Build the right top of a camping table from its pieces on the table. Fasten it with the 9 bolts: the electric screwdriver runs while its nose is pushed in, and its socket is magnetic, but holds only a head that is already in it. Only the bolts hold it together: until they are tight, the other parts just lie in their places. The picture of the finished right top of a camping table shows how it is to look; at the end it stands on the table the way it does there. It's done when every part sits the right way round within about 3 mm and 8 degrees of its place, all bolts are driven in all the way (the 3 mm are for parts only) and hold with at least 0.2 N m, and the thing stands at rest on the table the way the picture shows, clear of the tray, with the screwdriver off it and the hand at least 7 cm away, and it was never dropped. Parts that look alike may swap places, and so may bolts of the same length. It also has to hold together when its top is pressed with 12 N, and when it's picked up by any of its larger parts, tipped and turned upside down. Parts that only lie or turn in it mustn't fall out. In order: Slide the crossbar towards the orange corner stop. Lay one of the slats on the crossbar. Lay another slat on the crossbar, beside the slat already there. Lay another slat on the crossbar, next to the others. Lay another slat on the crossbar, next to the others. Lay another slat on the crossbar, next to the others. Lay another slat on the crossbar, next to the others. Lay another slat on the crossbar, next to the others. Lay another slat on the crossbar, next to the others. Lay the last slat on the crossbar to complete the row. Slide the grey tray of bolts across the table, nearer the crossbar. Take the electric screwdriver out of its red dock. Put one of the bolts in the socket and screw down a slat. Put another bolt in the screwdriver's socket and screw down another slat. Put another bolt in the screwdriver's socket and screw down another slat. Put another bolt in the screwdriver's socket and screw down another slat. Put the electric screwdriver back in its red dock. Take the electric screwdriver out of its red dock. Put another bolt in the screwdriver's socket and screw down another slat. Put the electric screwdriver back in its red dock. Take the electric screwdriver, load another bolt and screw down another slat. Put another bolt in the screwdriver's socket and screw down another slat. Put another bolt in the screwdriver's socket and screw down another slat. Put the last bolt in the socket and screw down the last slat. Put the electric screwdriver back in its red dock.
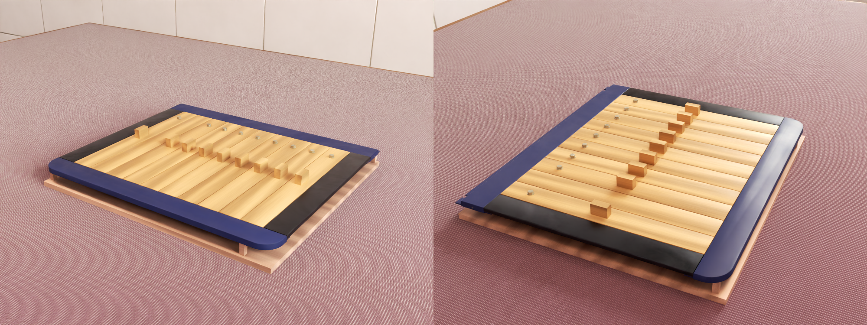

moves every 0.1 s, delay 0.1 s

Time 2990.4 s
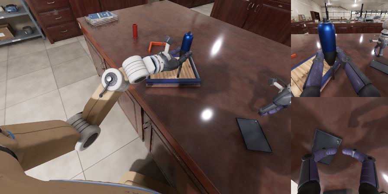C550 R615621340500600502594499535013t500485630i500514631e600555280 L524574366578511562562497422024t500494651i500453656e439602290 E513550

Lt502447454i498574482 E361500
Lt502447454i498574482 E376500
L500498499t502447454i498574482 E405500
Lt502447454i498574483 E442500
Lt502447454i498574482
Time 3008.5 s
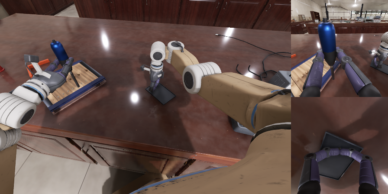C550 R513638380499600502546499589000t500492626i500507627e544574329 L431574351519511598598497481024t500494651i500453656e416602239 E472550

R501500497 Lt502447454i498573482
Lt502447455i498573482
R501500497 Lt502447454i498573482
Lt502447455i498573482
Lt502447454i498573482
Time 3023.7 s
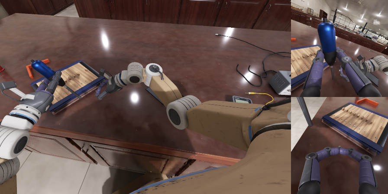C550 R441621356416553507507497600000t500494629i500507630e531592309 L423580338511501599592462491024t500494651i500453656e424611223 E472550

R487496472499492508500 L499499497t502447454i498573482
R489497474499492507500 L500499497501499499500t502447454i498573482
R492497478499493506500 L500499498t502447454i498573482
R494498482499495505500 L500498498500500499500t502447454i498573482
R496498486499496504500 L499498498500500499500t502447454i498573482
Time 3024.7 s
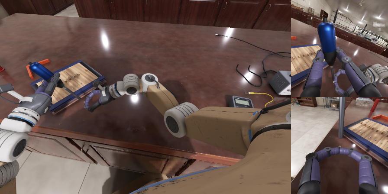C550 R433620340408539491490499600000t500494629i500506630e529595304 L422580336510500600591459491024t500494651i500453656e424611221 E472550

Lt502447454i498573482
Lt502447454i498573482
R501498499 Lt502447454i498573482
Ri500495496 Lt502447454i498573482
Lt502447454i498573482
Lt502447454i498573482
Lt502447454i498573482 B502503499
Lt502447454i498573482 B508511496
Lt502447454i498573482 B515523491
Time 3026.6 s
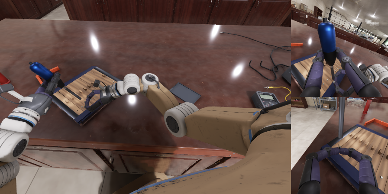C550 R434620340409540491490499600000t500494629i500506630e530595304 L423580336510500599591459491024t500494651i500453656e426611221 E472550

Lt502447454i498573482
Lt502447454i498573482
Lt502447454i498573482
Lt502447454i498573482
Lt502447454i498573482
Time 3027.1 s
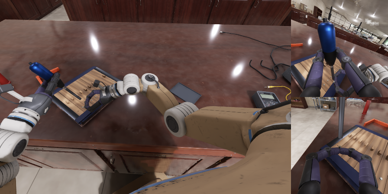C550 R433620340408539491490499599000t500494629i500506630e529595304 L422580336510500599591459491024t500494651i500453656e424611221 E472550

Lt502447454i498573482
Lt502447454i498573482
Lt502447454i498573482
Lt502447454i498573482
Lt502447454i498573482
Lt502447454i498573482
Lt502447454i498573482
Lt502447454i498573482
Lt502447454i498573482
Lt502447454i498573482
Lt502447454i498573482
Lt502447454i498573482
Lt502447454i498573482
Lt502447454i498573482
Lt502447454i498573482
Lt502447454i498573482
Lt502447454i498573482
Lt502447454i498573482
Lt502447454i498573482
Lt502447454i498573482
Lt502447454i498573482
Lt502447454i498573482
Lt502447454i498573482
Lt502447454i498573482
Lt502447454i498573482
Lt502447454i498573482
Lt502447454i498573482
Lt502447454i498573482
Lt502447454i498573482
Lt502447454i498573482
Lt502447454i498573482
Lt502447454i498573482
Lt502447454i498573482
Lt502447454i498573482
Lt502447454i498573482
Lt502447454i498573482
Lt502447454i498573482
Lt502447454i498573482
Lt502447454i498573482
Lt502447454i498573482
Lt502447454i498573482
Lt502447454i498573482
Lt502447454i498573482
Lt502447454i498573482
Lt502447454i498573482
Lt502447454i498573482
Lt502447454i498573482
Lt502447454i498573482
Lt502447454i498573482
Lt502447454i498573482
Lt502447454i498573482
Lt502447454i498573482
Lt502447454i498573482
R501499499 Lt502447454i498573482
R501500499 Lt502447454i498573482
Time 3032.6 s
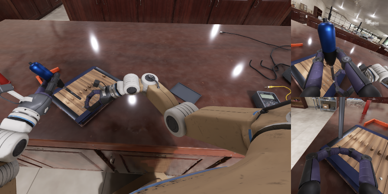C550 R433620340408539491490499599000t500494629i500506630e529595304 L422580336510500599591459491024t500494651i500453656e424611221 E472550

R501500498 Lt502447454i498573482
R501501498 Lt502447454i498573482
R501502498 Lt502447454i498573482
R501503498 L501500498t502447454i498573482
R501504498 L502502498t502447454i498573482
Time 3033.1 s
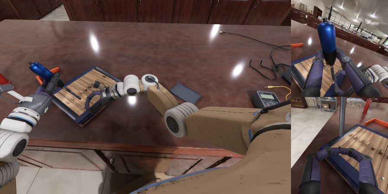C550 R433622340408539491490499599000t500494629i500506630e529595304 L422580336510500599591459491024t500494651i500453656e424611221 E472550

R501505498t500501500 L502504497t502447454i498573482
R501506497 L502506497t502447454i498573482
R501507497 L502509497t502447454i498573482
R501507497 L502511497t502447454i498573482
R501507498 L502513497t502447454i498573482
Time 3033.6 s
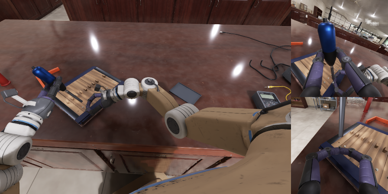C550 R433626339408539491490499599000t500494629i500506630e530596303 L422585335510500600591459491024t500494651i500453656e426612218 E472550

R501506498 L502513497t502447454i498573482
R501506498 L502511498t502447454i498573482
R501506498 L501509499t502447454i498573482
R501504499 L501506499t502447454i498573482
R501503499 L501504499t502447454i498573482
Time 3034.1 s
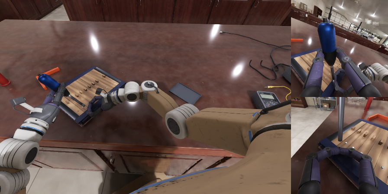C550 R433630339408539491490499599000t500494629i500506630e530596303 L423591335510500600591459491024t500494651i500453656e428613215 E472550

R501502499 L501503499t502447454i498573482
Lt502447454i498573482
R501499499 L501500499t502447454i498573482
Lt502447454i498573482
Lt502447454i498573482
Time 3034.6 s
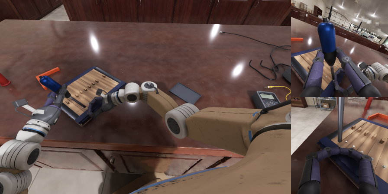C550 R433631339408539491490499600000t500494629i500506630e530596304 L423593335510500600591459491024t500494651i500453656e428613215 E472550

Lt502447454i498573482
Lt502447454i498573482
Lt502447454i498573482
Lt502447454i498573482
Lt502447454i498573482
Lt502447454i498573482
Lt502447454i498573482
Lt502447454i498573482
Lt502447454i498573482
Lt502447454i498573482
Lt502447454i498573482
Lt502447454i498573482
Lt502447454i498573482
Lt502447454i498573482
Lt502447454i498573482
Lt502447454i498573482
Lt502447454i498573482
Lt502447454i498573482
Lt502447454i498573482
Lt502447454i498573482
Lt502447454i498573482
Lt502447454i498573482
Lt502447454i498573482
Lt502447454i498573482
Lt502447454i498573482
Lt502447454i498573482
Lt502447454i498573482
Lt502447454i498573482
Lt502447454i498573482
Lt502447454i498573482
Lt502447454i498573482
Lt502447454i498573482
Lt502447454i498573482
Lt502447454i498573482
Lt502447454i498573482
Lt502447454i498573482
Lt502447454i498573482
Lt502447454i498573482
Lt502447454i498573482
Lt502447454i498573482
Lt502447454i498573482
Lt502447454i498573482
Lt502447454i498573482
Lt502447454i498573482
Lt502447454i498573482
Lt502447454i498573482
Lt502447454i498573482
Lt502447454i498573482
Lt502447454i498573482
Lt502447454i498573482
Lt502447454i498573482
Lt503447454i498573482
Lt502447454i498573482
Lt503447454i498573482
Lt502447454i498573482
Lt503447454i498573482
Lt503447454i498573482
Lt503447454i498573482
Lt503447454i498573482
Lt503447454i498573482
Lt503447454i498573482
Lt503447454i498573482
Lt503447454i498573482
Lt503447454i498573482
Lt503447454i498573482
Lt503447454i498573482
Lt503447454i498573482
Lt503447454i498573482
Lt503447454i498573482
Lt503447454i498573482
Lt503447454i498573482
Lt503447454i498573482
Lt503447454i498573482
Lt503447454i498573482
Lt503447454i498573482
Lt503447454i498573482
Lt503447454i498573482
Lt503447454i498573482
Lt503447454i498573482
Lt503447454i498573482
Lt503447454i498573482
Lt503447454i498573482
Lt503447454i498573482
Lt503447454i498573482
Lt503447454i498573482
Lt503447454i498573482
Lt503447454i498573482
Lt503447454i498573482
Lt503447454i498573482
Lt503447454i498573482
Lt503447454i498573482
Lt503447454i498573482
Lt503447454i498573482
Lt503447454i498573482
Lt503447454i498573482
Lt503447454i498573482
Lt503447454i498573482
Lt503447454i498573482
Lt503447454i498573482
Lt503447454i498573482
Lt503447454i497573482
Lt503447454i497573482
Lt503447454i497573482
Lt503447454i497573482
Lt503447454i497573482
L501499499t503447454i497573482
L502500500t503447454i497573482
L503501500t503447454i497573482
L503501499t503447454i497573482
L503501499t503447454i497573482
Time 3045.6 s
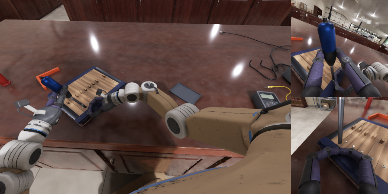C550 R433631339408539491490499599000t500494629i500506630e530596304 L423594335510500599591459491024t500494651i500453656e429613215 E472550

L502501499t503447454i497573482
L502501500t503447454i497573482
L501501500t503447454i497573482
Lt503447454i497573482
Lt503447454i497573482
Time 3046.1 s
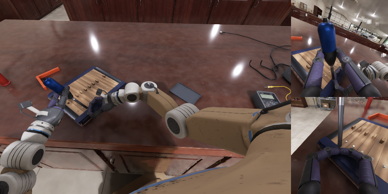C550 R433631339408539491490499599000t500494629i500506630e530596304 L424595335510500599591459491024t500494651i500453656e429614214 E472550

Lt503447454i497573482
L501498499t503447454i497573482
Lt503447454i497573482
Lt503447454i497573482
Lt503447454i497573482
Lt503447454i497573482
Lt503447454i497573482
Lt503447454i497573482
Lt503447454i497573482
Lt503447454i497573482
Lt503447454i497573482
Lt503447454i497573482
Lt503447454i497573482
Lt503447454i497573482
Lt503447454i497573482
Lt503447454i497573482
Lt503447454i497573482
Lt503447454i497573482
Lt503447454i497573482
Lt503447454i497573482
Lt503447454i497573482
Lt503447454i497573482
Lt503447454i497573482
Lt503447454i497573482
Lt503447454i497573482
Lt503447454i497573482
Lt503447454i497573482
Lt503447454i497573482
Lt503447454i497573482
Lt503447454i497573482
Lt503447454i497573482
Lt503447454i497573482
Lt503447454i497573482
Lt503447454i497573482
Lt503447454i497573482
Lt503447454i497573482
Lt503447454i497573482
Lt503447454i497573482
Lt503447454i497573482
Lt503447454i497573482
Lt503447454i497573482
Lt503447454i497573482
Lt503447454i497573482
Lt503447454i497573482
Lt503447454i497573482
Lt503447454i497573482
Lt503447454i497573482
Lt503447454i497573482
Lt503447454i497573482
Lt503447454i497573482
Lt503447454i497573482
Lt503447454i497573482
Lt503447454i497573482
Lt503447454i497573482
Lt503447454i497573482
Lt503447454i497573482
Lt503447454i497573482
Lt503447454i497573482
L501499499t503447454i497573482
Lt503447454i497573482
L501499499t503447454i497573482
L501499500t503447454i497573482
Lt503447454i497573482
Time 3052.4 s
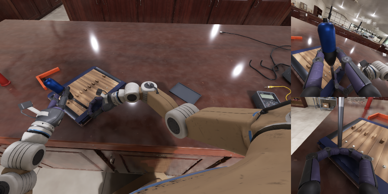C550 R433631339408539491490499599000t500494629i500506630e530596304 L424596335510500600591459491024t500494651i500453656e430614214 E472550

Lt503447454i497573482
Lt503447454i497573482
Lt503447454i497573482
Lt503447454i497573482
Lt503447454i497573482
Lt503447454i497573482
Lt503447454i497573482
Lt503447454i497573482
Lt503447454i497573482
Lt503447454i497573482
Lt503447454i497573482
Lt503447454i497573482
Lt503447454i497573482
Lt503447454i497573482
Lt503447454i497573482
Lt503447454i497573482
Lt503447454i497573482
Lt503447454i497573482
Lt503447454i497573482
Lt503447454i497573482
Lt503447454i497573482
Lt503447454i497573482
Lt503447454i497573482
Lt503447454i497573482
Lt503447454i497573482
Lt503447454i497573482
Lt503447454i497573482
Lt503447454i497573482
Lt503447454i497573482
Lt503447454i497573482
Lt503447454i497573482
Lt503447454i497573482
Lt503447454i497573482
Lt503447454i497573482
Lt503447454i497573482
Lt503447454i497573482
Lt503447454i497573482
Lt503447454i497573482
Lt503447454i497573482
Lt503447454i497573482
Lt503447454i497573482
Lt503447454i497573482
Lt503447454i497573482
Lt503447454i497573482
Lt503447454i497573482
Lt503447454i497573482
Lt503447454i497573482
Lt503447454i497573482
Lt503447454i497573482
Lt503447454i497573482
Lt503447454i497573482
Lt503447454i497573482
Lt503447454i497573482
Lt503447454i497573482
Lt503447454i497573482
Lt503447454i497573482
Lt503447454i497573482
Lt503447454i497573482
Lt503447454i497573482
Lt503447454i497573482
Ri500497497 Lt503447454i497573482
Rt500501500i500499499 Lt503447454i497573482
Rt500498500i500502500 Lt503447454i497573482
Rt500496500i500504500 Lt503447454i497573482
Rt500492500i500507500 Lt503447454i497573482
Rt500491502i500507501 Lt503447454i497573482
Rt500492501i500506501 Lt503447454i497573482
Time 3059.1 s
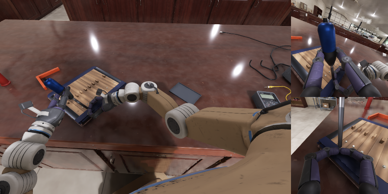C550 R433631339408539491490499600003t500490629i500510629e530596304 L424596335510500600591459491024t500494651i500453656e430614214 E472550

Rt500494501i500505501 Lt503447454i497573482
Rt500495501i500504501 L500498498t503447454i497573482
L499497498t503447454i497573482
Rt500499502 L498495498500500501500t503447454i497573482
Rt500503500i500497499 L497494499500499502500t503447454i497573482
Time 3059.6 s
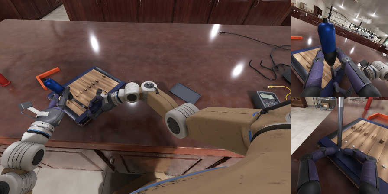C550 R433631339408539491490499600019t500482630i500517631e530596304 L424595335510500599591459491024t500494651i500453656e429614214 E472550

Rt500506498i500493497 L497493499499499503500t503447454i497573482
Rt500509496i500489494 L499492500499498505500t503447454i497573482
L502492500498497507500t503447454i497573482
R501497499500500500500t500497502i500504503 L505493501498496510500t503447454i497573482
Rt500494504 L506495502497495511500t503447454i497573482
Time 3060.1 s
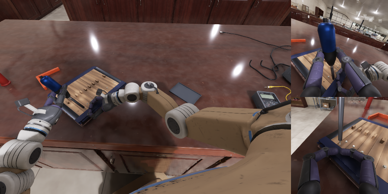C550 R433631339409539491490499600001t500490627i500507626e530596304 L423593335506503600594467495024t500494651i500453656e430613215 E472550

R500496499 L507497503497494512500t503447454i497573482
Rt500498501 L507498503497493513500t503447454i497573482
L507499502497494513500t503447454i497573482
L505501502497495511500t503447454i497573482
R501498499 L503502502497496509500t503447454i497573482
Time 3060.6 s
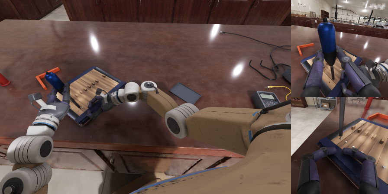C550 R433630339409540491490499599014t500484630i500514631e530596304 L425592337496508600599486505024t500494651i500454656e437613217 E472550

L501502501498497507500t503447454i497573482
L499501500499498504500t503447453i497573482
L499500500500499502500t503447454i497573482
Lt503447454i497573482
Lt503447454i497573482
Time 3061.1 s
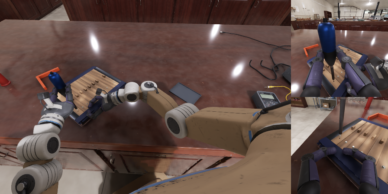C550 R433630339409539491490499599014t500484630i500515631e530596304 L425594338490510599599497510024t500494651i500454656e440613218 E472550

Lt503447454i497573482
Lt503447454i497573482
Lt503447454i497573482
Lt503447454i497573482e488500501
Lt503447454i497573482e471500501
L500498499t503447454i497573482e459498501
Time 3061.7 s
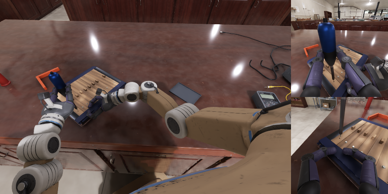C550 R433630339409539491490499599014t500484630i500515631e529596304 L425594338490510599599497510024t500494651i500454656e435613218 E472550

Lt503447454i497573482e456495503
Lt503447454i497573482e456492505
Lt503447454i497573482e458489508
Lt503447454i497573482e463487509
Lt503447454i497573482
